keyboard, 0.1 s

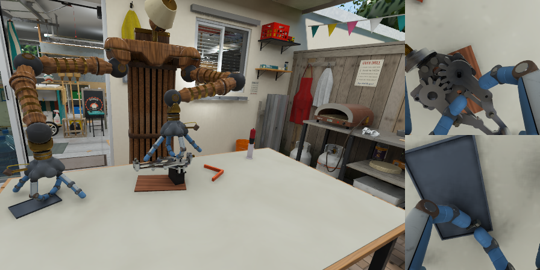R -618 534 753, 0 100 0, 5 0 100, 15, tips 0 -18 163, 146 0 157, 0 17 162, -146 0 157. L -104 380 906, 10 98 -16, 57 -19 -80, 34, tips 0 27 163, 144 0 160, 0 -27 163, -146 0 158. Base. Camera 540, 2 27 96, 100 -7 0

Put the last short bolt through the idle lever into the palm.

R> x2 thumb 0 3 1 middle 0 -3 1
